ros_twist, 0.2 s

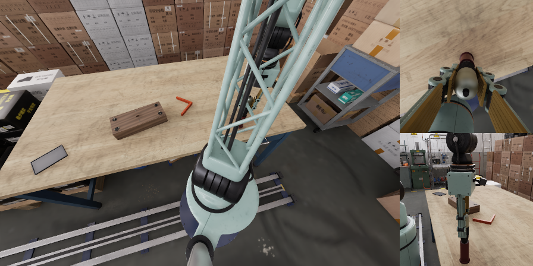R 66 -421 161, 0 0 -100, -97 -26 0, 35. Base. Camera 17 148 668, 29 -49 -82, -86 -51 0

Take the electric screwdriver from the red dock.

twist: {linear: {x: 0.000, y: 0.000, z: 0.000}, angular: {x: 0.00, y: 0.00, z: 0.00}}
gripper: {position: 0.023}
cmd_vel: {linear: {x: 0.000, y: 0.000}, angular: {z: 0.00}}
